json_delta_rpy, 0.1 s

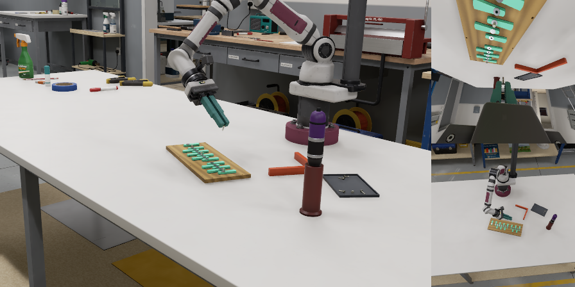R 419 26 882, 5 80 -60, -99 9 4, 6. Camera 1346 1030 1213, -64 -71 -27, -75 66 2

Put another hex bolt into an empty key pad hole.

{"arm": {"position": {"x": 2.0, "y": -17.9, "z": -11.5}, "rotation": {"roll": 3.2, "pitch": -0.2, "yaw": 0.3}}}
